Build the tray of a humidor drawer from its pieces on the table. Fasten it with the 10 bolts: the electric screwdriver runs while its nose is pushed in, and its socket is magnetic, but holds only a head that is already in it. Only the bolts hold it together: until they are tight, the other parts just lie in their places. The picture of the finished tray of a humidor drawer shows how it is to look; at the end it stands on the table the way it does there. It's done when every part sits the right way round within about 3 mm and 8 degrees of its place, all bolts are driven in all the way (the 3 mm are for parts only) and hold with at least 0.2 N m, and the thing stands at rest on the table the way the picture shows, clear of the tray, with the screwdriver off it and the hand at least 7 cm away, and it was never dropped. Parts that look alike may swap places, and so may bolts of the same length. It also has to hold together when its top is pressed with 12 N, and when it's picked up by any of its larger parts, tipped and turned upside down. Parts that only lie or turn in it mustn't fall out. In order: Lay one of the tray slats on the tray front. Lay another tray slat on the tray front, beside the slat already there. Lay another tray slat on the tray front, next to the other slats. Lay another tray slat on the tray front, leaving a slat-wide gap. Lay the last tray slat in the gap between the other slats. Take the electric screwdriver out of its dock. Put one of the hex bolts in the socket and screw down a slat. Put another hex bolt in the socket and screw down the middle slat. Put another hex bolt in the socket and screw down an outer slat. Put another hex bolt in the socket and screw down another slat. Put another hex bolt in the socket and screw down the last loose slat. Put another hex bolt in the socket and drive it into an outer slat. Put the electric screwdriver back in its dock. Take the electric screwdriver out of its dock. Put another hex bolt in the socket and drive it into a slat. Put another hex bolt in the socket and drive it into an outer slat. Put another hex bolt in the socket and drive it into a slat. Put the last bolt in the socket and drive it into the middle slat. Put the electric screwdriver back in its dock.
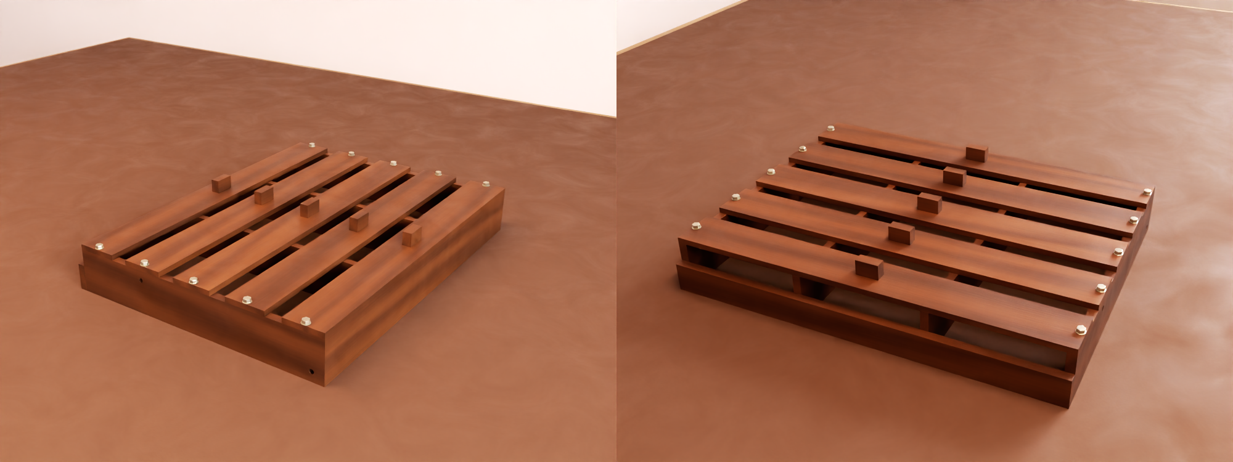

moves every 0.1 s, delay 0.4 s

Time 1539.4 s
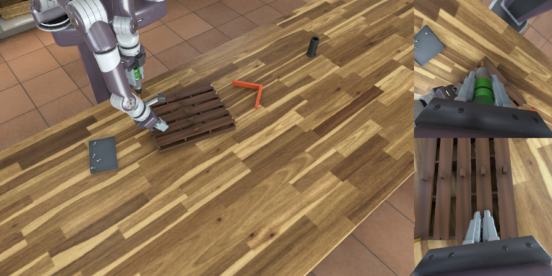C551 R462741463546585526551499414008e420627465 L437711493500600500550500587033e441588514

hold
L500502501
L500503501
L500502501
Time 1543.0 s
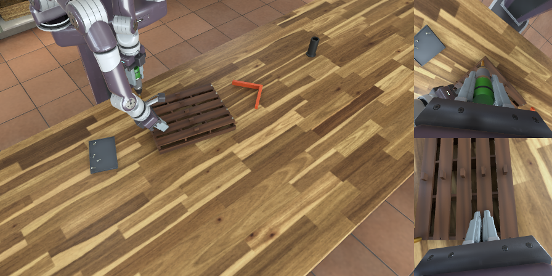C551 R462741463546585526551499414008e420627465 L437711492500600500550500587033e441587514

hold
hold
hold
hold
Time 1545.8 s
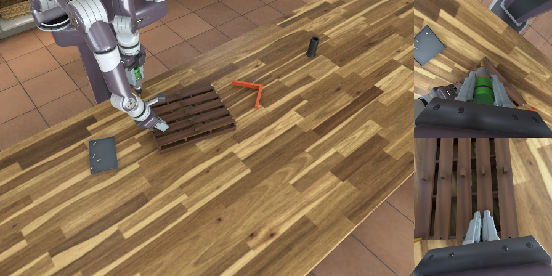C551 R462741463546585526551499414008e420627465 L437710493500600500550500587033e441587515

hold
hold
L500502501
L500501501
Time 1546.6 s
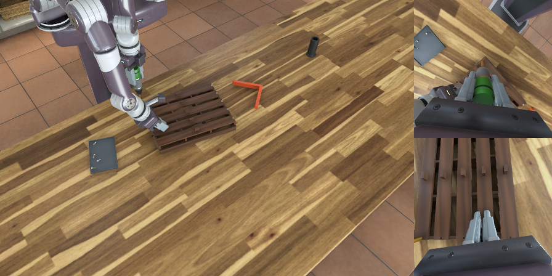C551 R462741463546585526551499414008e420627465 L437711493500600500550500587033e441587515

hold
hold
hold
hold
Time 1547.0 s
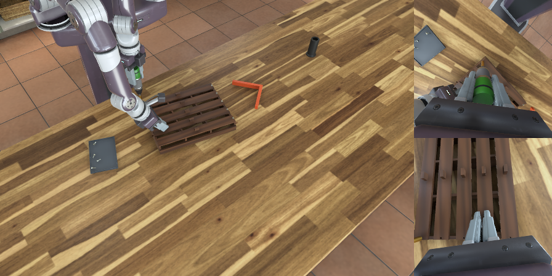C551 R462741463546585526551499414008e420627465 L437710493500600500550500587034e441587515

hold
L500501501
hold
hold
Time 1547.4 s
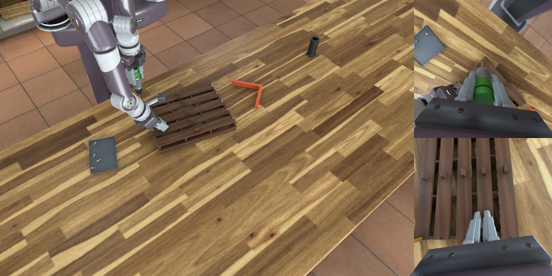C551 R462741463546585526551499414008e420627465 L437710493500600500550500587033e441587514

hold
hold
hold
hold
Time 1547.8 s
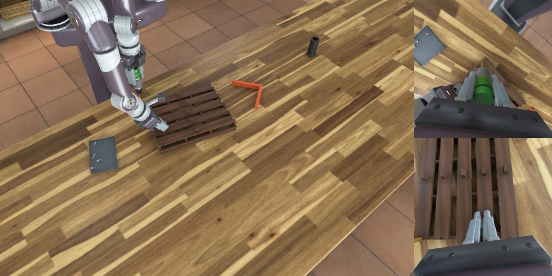C551 R462741463546585526551499414008e420627465 L437710493500600500550500587033e441587515

hold
hold
hold
hold
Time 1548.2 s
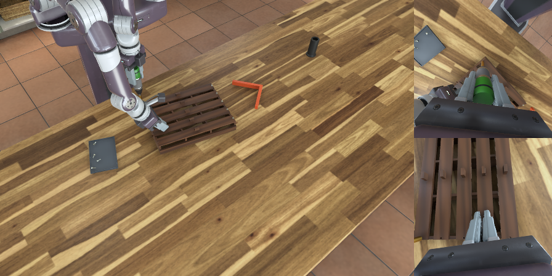C551 R462741463546585526551499414008e420627465 L437710493500600500550500587033e441587515

hold
hold
hold
L500502501
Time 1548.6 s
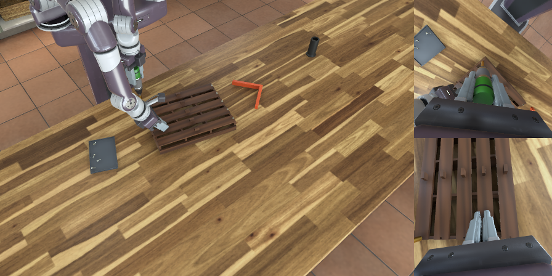C551 R462741463546585526551499414008e420627465 L437710493500600500549500587034e441587515

L500501501
hold
hold
hold
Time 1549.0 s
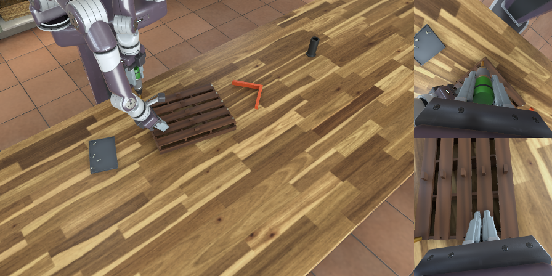C551 R462741463546585526551499414008e420627465 L437710493500600500549500587033e441587515

hold
hold
hold
hold
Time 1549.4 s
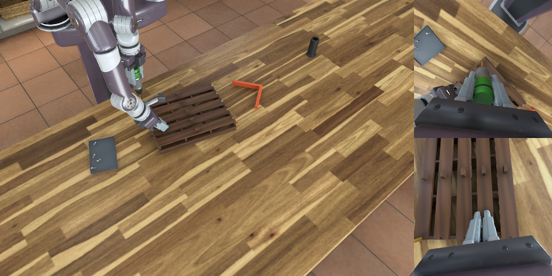C551 R462741463546585526551499414008e420627465 L437710493500600500549500587034e441587515

hold
hold
hold
hold
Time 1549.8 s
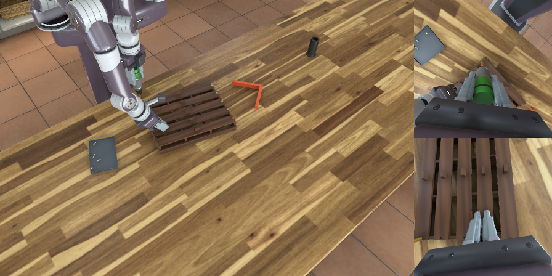C551 R462741463546585526551499414008e420627465 L437710493500600500550500587034e441587515

hold
hold
hold
L499502501
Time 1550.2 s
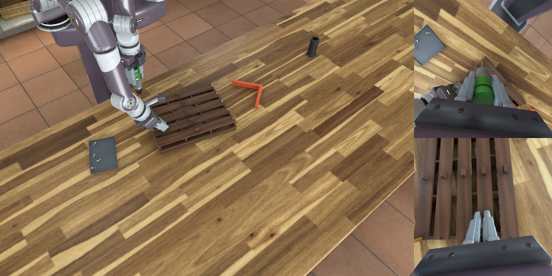C551 R462741463546585526551499414008e420627465 L437710493501600500550500587034e441587515

L498503501
L498504501
hold
L499503501
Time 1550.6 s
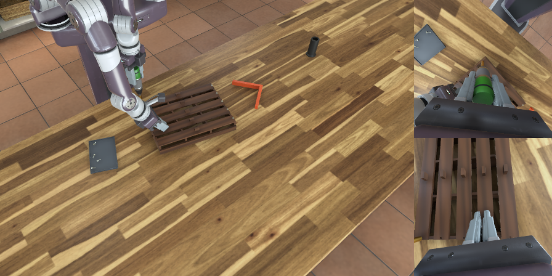C551 R462741463546585526551499414008e420627465 L437710493500600500549500587034e441587515

R500499501 L500500501500500500500
hold
hold
hold
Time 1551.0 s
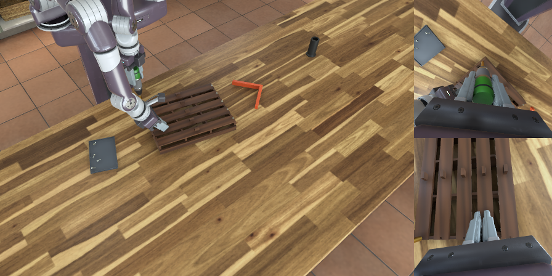C551 R462741463546585526551499414008e420627465 L436711493501600500550500587033e440587514

hold
hold
L499500501
hold
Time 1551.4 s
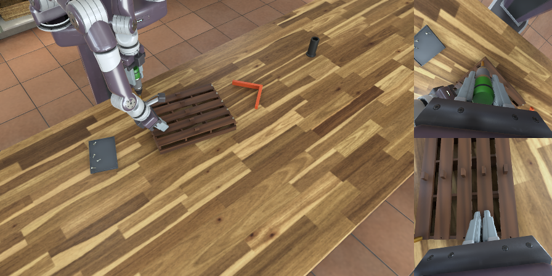C551 R462741463546585526551499414008e420627465 L436710493501600500549500587034e441587515

L500501501
hold
hold
hold
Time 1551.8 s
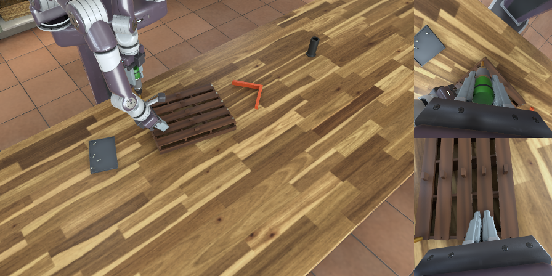C551 R462741463546585526551499414008e420627465 L436710493501600500550500587034e440587515

hold
hold
hold
R500500501 L499501501
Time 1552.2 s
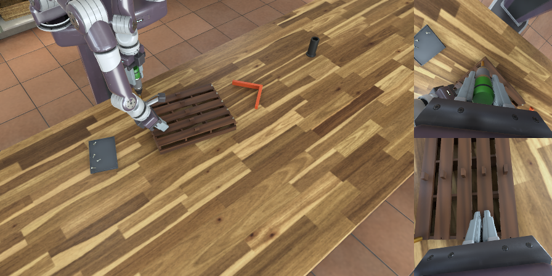C551 R462741463546585526551499414008e420627465 L436710493501600500549500587034e440587515

R499501501 L499500501
R499502501 L499499501
L499499501499500501500
hold
